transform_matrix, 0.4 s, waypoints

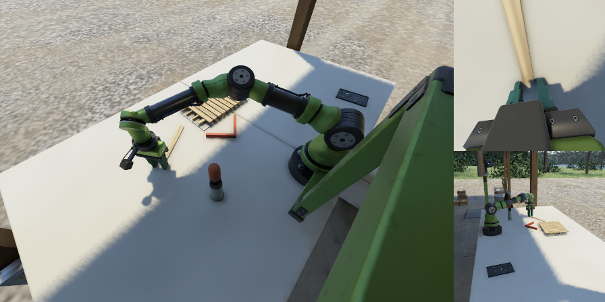R 433 374 774, 1 0 -100, -86 -50 -1, 32. Camera 29 445 1297, 40 -44 -80, -74 -67 0
matrix: 0.504 -0.863 0.008 0.433 -0.863 -0.504 -0.003 0.374 0.006 -0.006 -1.000 0.774; gripper: 0.032

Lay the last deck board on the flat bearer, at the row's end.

matrix: 0.504 -0.864 0.009 0.484 -0.864 -0.504 -0.003 0.284 0.007 -0.006 -1.000 0.817; gripper: 0.036
